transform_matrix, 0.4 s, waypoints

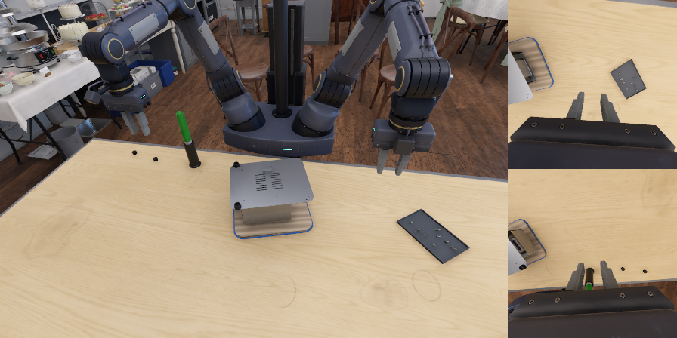R 479 -315 270, 0 0 -100, 0 -100 0, 30. L 468 356 212, 0 -1 -100, 0 100 -1, 30. Camera 1000 199 657, -71 -25 -66, -26 96 -8
right matrix: 1.000 0.002 0.000 0.479 0.002 -1.000 -0.001 -0.315 0.000 0.001 -1.000 0.270; gripper: 0.030
left matrix: -1.000 -0.002 -0.001 0.468 -0.002 1.000 -0.006 0.356 0.001 -0.006 -1.000 0.212; gripper: 0.030

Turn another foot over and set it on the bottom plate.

right matrix: 1.000 0.002 0.001 0.410 0.002 -1.000 -0.005 -0.423 0.001 0.005 -1.000 0.262
left matrix: -1.000 -0.002 -0.001 0.468 -0.002 1.000 -0.006 0.356 0.001 -0.006 -1.000 0.213
